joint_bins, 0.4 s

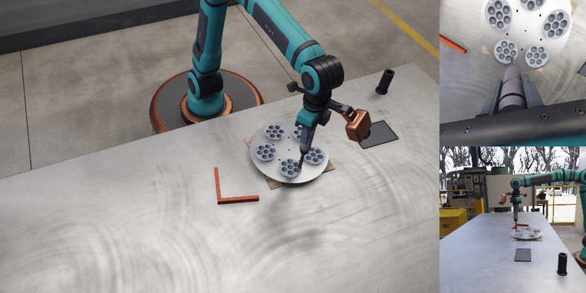R joints -29 8 90 0 81 -25, 661 334 205, 2 2 -100, -81 59 0, 32. Base. Camera 1384 87 1046, -63 -1 -78, -2 100 0

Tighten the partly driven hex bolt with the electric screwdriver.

128 128 128 128 128 128 1 128 128 128
